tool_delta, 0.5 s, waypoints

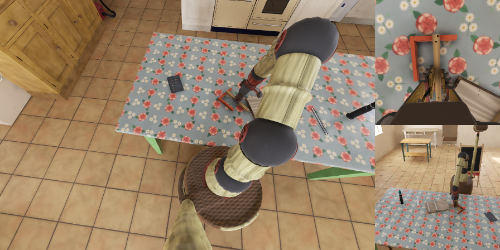R 341 830 555, -7 99 9, 74 -1 68, 16. Base. Camera 1632, 0 91 40, 100 0 0

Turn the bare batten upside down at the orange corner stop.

R500500502500499500484 B500501500
